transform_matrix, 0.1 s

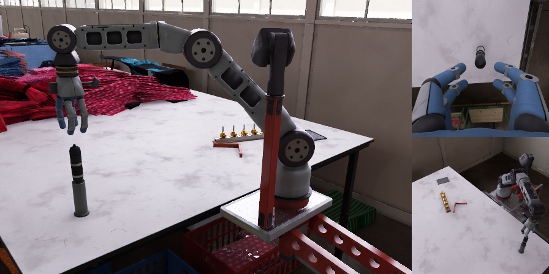R 682 569 296, 1 0 -100, -100 7 -1, 50, tips 18 -33 147, 18 33 146, -18 33 146, -18 -33 147. Base. Camera -368 975 635, 71 -63 -33, -66 -75 2
matrix: -0.066 -0.998 0.009 0.682 -0.998 0.066 0.002 0.569 -0.003 -0.009 -1.000 0.296; gripper: 0.050; thumb: 0.018 -0.033 0.147; index: 0.018 0.033 0.146; middle: -0.018 0.033 0.146; ring: -0.018 -0.033 0.147
base: 0.000 0.000 0.000

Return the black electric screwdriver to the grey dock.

done
